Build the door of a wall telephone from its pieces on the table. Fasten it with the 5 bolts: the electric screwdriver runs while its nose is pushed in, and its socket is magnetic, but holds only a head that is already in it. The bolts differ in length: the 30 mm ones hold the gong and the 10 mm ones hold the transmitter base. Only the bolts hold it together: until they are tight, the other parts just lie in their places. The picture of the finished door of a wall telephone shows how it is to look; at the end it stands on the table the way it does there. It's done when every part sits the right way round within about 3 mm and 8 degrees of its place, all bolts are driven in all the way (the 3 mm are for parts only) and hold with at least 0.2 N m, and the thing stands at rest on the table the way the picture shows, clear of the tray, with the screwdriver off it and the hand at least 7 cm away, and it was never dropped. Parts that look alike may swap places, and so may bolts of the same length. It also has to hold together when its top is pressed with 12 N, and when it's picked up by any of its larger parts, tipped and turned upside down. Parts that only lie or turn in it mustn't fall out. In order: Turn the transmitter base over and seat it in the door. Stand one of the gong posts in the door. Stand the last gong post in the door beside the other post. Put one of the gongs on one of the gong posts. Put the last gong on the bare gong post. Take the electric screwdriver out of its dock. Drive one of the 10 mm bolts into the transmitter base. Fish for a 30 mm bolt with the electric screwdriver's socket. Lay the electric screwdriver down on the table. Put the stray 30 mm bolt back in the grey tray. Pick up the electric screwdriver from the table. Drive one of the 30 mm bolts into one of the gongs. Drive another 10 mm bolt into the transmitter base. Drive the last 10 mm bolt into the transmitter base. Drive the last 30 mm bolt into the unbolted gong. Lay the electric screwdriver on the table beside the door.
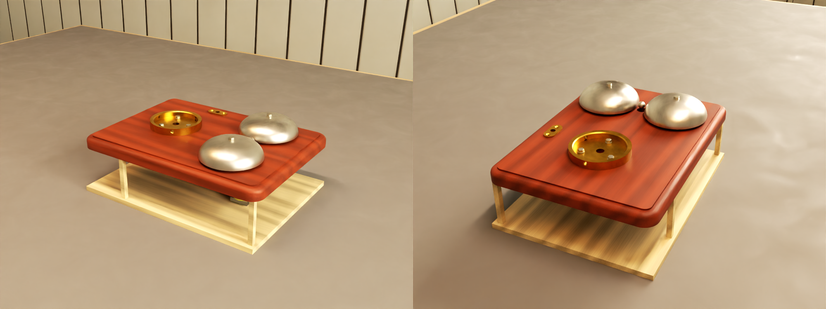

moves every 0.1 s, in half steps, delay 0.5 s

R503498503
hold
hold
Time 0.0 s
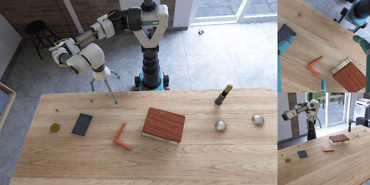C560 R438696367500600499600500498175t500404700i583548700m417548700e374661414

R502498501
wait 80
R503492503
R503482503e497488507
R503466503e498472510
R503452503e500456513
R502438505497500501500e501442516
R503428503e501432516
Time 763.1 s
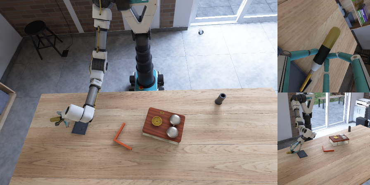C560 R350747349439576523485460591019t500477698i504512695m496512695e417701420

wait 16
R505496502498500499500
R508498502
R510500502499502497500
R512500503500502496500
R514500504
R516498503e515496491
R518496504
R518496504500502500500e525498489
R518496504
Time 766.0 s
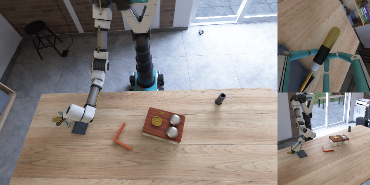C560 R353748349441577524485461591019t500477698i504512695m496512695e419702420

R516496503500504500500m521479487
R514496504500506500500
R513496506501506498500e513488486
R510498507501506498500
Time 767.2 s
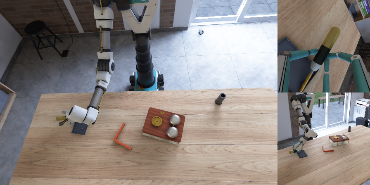C560 R359749350444578528491460591019t500477698i504512695m496512695e428700416

hold
hold
hold
hold
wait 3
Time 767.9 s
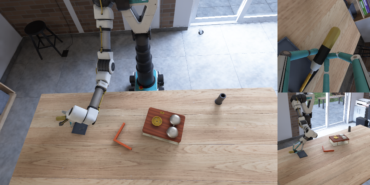C560 R359749350444578528491460591019t500477698i504512695m496512695e428700416

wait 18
R505496502
hold
R507496503m520478487
R505496502499500497500
R503498503500500496500
R500500504497498492500
R501500507491496491500
R502498510482494492500
R504496511475492493500
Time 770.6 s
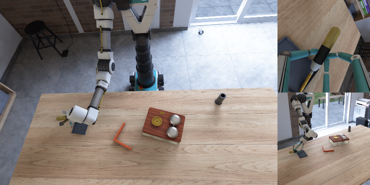C560 R359749350444578528491460591019t500477698i504512695m496512695e429700416

R503494512472492494500
R503494512472490494500
R503496512472490494500
R504496511472490494500
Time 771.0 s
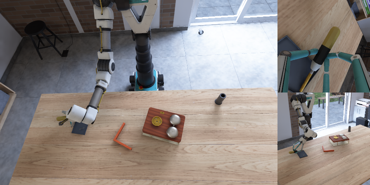C560 R359750350447580527489462592019t500477698i504512695m497512695e428701416

R504496511472492494500
R502496510472492494500
R503498512473492492500
R504498511471490491500
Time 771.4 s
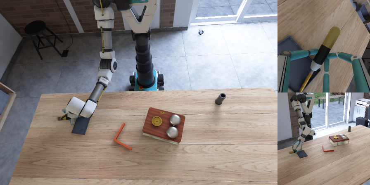C560 R359750351449585512483476596019t500477698i504512695m497512695e431707424

R502498510470490493500
R502498510472490494500
R501498512472492494500
R502498510472492494500
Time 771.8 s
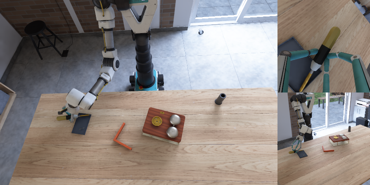C560 R359750351452588496478492597019t500477698i504512695m497512695e433713432

R502498510470492493500
R502498510472490494500
R502498510472490494500
R502500510472490494500
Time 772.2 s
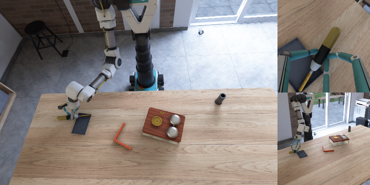C560 R359751351456588479473509596019t500477698i504512695m496512695e436717440

R502502510470490493500
R503500508470490493500
R502502510470490493500
R503502508473492492500
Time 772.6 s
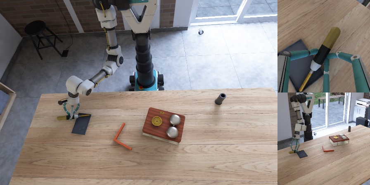C560 R359751351460585466470523592019t500477698i504512695m497512695e438720447

R503502508473492492500
R503502508472490494500
R503502508474490495500
R504500506482494496500
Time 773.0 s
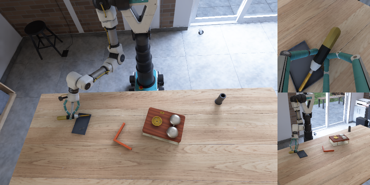C560 R359751351466579449466540585019t500477698i504512695m496512695e440723455

hold
hold
hold
hold
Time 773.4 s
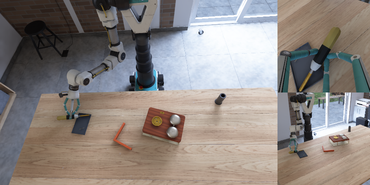C560 R359751351472571436464554576019t500477698i504512695m497512695e440724462

hold
hold
hold
hold
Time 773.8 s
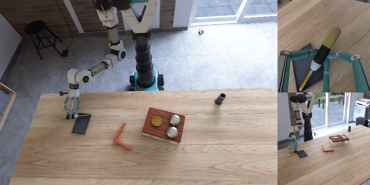C560 R359751351474566430463560571019t500477698i504512695m497512695e440725466

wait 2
R505494502
R504490502
R504486502502500501500
R501482498505502502500
R497478492515504505500
R493472486524508509500
R490470482532510512500
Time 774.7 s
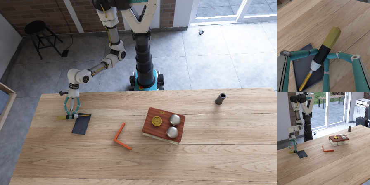C560 R359751351474566430463560571019t500477698i504512695m497512695e440725466

R490470482537514515500
R490470482539514516500
R490472482537514515500e474474422
R493474486532512512500
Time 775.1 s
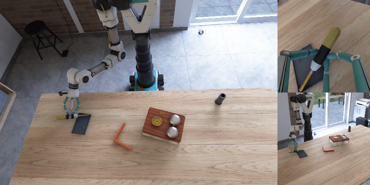C560 R359749351473569433463557574019t500477698i504512695m496512695e440725464

R493480490523508508500
hold
R500490500505502502500
hold
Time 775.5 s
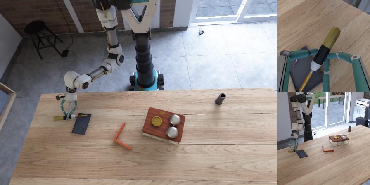C560 R356746349463579451465537586019t500477698i504512695m496512695e438722452

hold
hold
hold
hold
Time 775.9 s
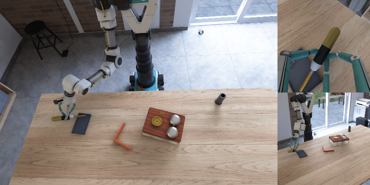C560 R355744348457582463468525591019t500477698i504512695m496512695e435719444

hold
hold
Rm520479487
hold
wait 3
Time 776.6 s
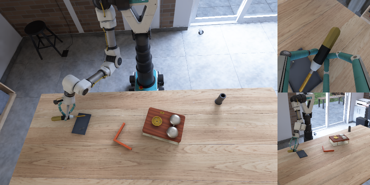C560 R355744348457582463468524592019t500477698i504512695m496512695e435718443

hold
hold
hold
hold
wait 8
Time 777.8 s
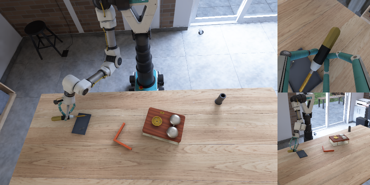C560 R355744348457582463468524592019t500477698i504512695m496512695e435718443

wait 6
R510492502501498498500
R517484501502494496500
R533472500502486492500
R549460498503480488500
R571448495503470484500e498490479
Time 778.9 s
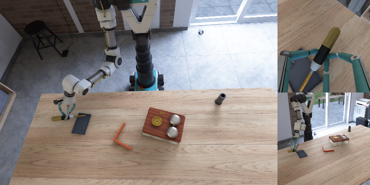C560 R355744348457582463468524592019t500477698i504512695m496512695e435718443

R587438492503462479500
R601434491501456478500
R612434492499452478500
R618436492495448478500e513488477
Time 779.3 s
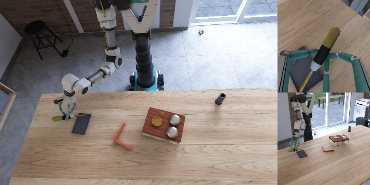C560 R357743348459583463466524591019t500477698i504512695m496512695e435718442

R621438491490446478500
R621442491485442480500
R621446490480442482500
R621452490474440484500e523500502
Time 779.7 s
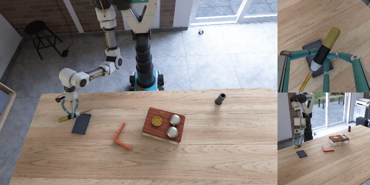C560 R373733346478588457449527582019t500477698i504512695m496512695e436717439

R621456490470440484500
R621462490467440485500e509512524
R620466489464440488500e478522543
R615472489461440489500e442532564
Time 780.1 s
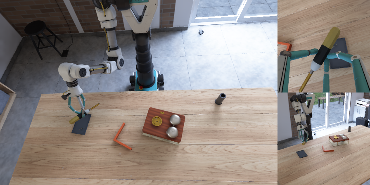C560 R393724343503586449431538562019t500477698i504512695m496512695e440715436

R612476490459442488500e434532567
R612480492457442487500
R612482490456444486500
R611484489453444487500
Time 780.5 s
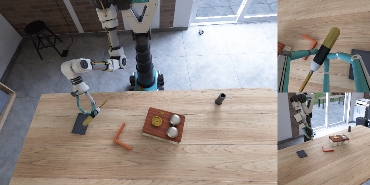C560 R415717340528576441419552529019t500477698i504512695m496512695e444715437

R609486488451446486500
R607490487450448488500
R605490487449450486500
R604492484449452486500
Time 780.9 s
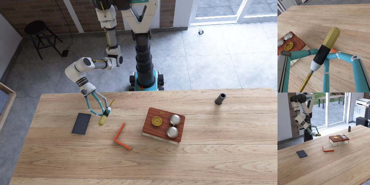C560 R434713338551560439419558490019t500477698i504512695m496512695e437720447

R602492483448452483500
R602494483449454481500
R602496485447456480500
R604498484448458479500e513476447
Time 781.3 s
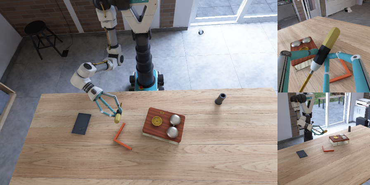C560 R453710336573541445432555451019t500477698i504512695m496512695e438721450

R604500484447458476500
R604500484450460475500
R601500482453462474500
R589498484456468476500
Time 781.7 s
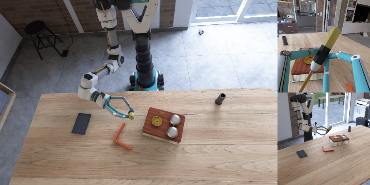C560 R471708334589519458454542421019t500477698i504512695m496512695e438720447

R577498487463474479500
R557498491473482483500
R540498494481488489500
R525498498
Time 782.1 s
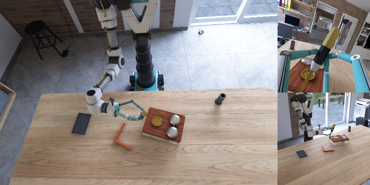C560 R488708332598497478479520404019t500477698i504512695m496512695e441716438

hold
R505496502
hold
hold
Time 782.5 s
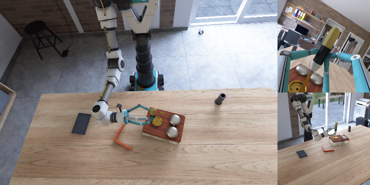C560 R500707330598482495495502400019t500477698i504512695m496512695e442708425

hold
hold
hold
hold
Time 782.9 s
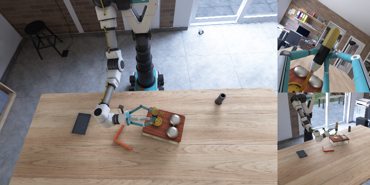C560 R502707330598481498497499400019t500477698i504512695m496512695e442705422

hold
R503498503
R503502503499498497500
R503506503
R501508503500500496500
R501508503500500496500
R500508504
R500504504499500497500
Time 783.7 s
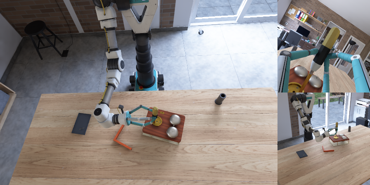C560 R502707330598481497497499400019t500477698i504512695m496512695e442705422

R501502503
Rm521479488
hold
hold
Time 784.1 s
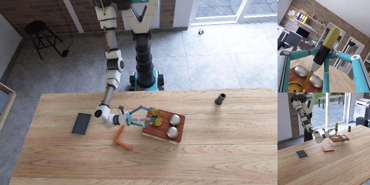C560 R502709330598478498498499400019t500477698i504512695m496512695e442705421

hold
Rm521479487
hold
hold
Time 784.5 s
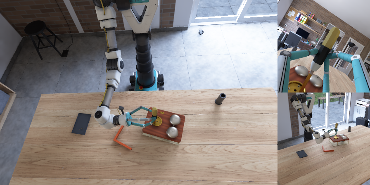C560 R502710330597477498498499400019t500477698i504512695m496512695e442705421

hold
R500496504
R498496504
R498496505
R498498504
R498500504
hold
R501500503
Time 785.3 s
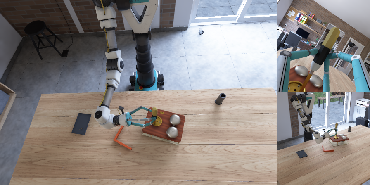C560 R502710330597477498498499400019t500477698i504512695m496512695e442705421

R501502503
R503502503
R503504503
R501496503
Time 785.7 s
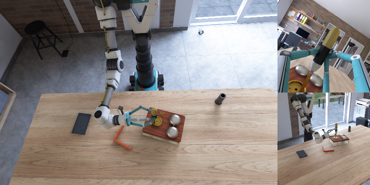C560 R501710330597477498498499400019t500477698i504512695m496512695e441705421

R502496501
hold
hold
R503496503
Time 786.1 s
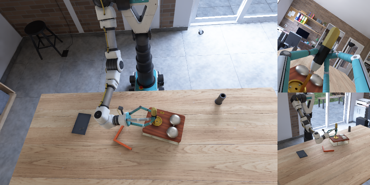C560 R501710330597477498498499400019t500477698i504512695m496512695e441704421

hold
hold
hold
hold
hold
